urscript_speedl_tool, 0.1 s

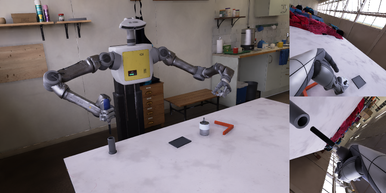R -256 435 1063, -38 1 -93, 92 6 -38, 0, tips 23 67 114, 22 43 71, 6 42 71, -10 35 69. L 426 445 1379, -77 57 -28, -34 0 94, 6, tips 17 -35 122, 18 -67 123, 7 -47 80, -11 -44 71. Base. Camera 1427, -2 29 96, 100 7 0

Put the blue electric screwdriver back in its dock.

speedl(in_tool([0.092, 0.008, 0.006, 0.00, 0.00, 0.00]), a=5) # right
rq_move(255) # right
set_thumb([0.000, 0.000, 0.000]) # right
set_index([0.000, 0.000, 0.000]) # right
set_middle([0.000, 0.000, 0.000]) # right
set_ring([0.000, 0.000, 0.000]) # right
speedl(in_tool([0.000, 0.000, 0.000, 0.00, 0.00, 0.00]), a=5) # left
rq_move(241) # left
set_thumb([0.000, 0.000, 0.000]) # left
set_index([0.000, 0.000, 0.000]) # left
set_middle([0.000, 0.000, 0.000]) # left
set_ring([0.000, 0.000, 0.000]) # left
set_base([0.000, 0.000, 0.00])
